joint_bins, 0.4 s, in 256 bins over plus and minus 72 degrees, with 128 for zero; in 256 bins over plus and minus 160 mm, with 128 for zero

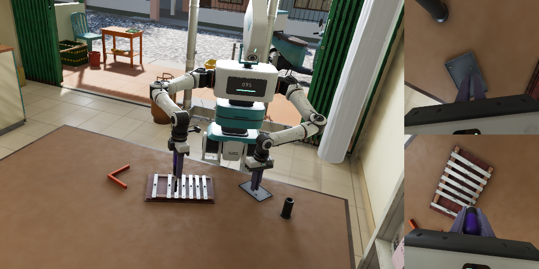R joints 88 42 -89 71 -91 89 -86, 564 -309 914, -1 0 -100, 91 41 0, 30. L joints 72 21 -91 87 -106 82 90, 465 68 791, 0 0 -100, 39 -92 0, 10. Torso joints 366. Base. Camera 1704 -251 1703, -89 3 -46, -2 100 9

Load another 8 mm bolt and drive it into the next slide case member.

128 127 128 126 128 128 127 41 128 128 128 128 128 128 128 19 128 128 128 128
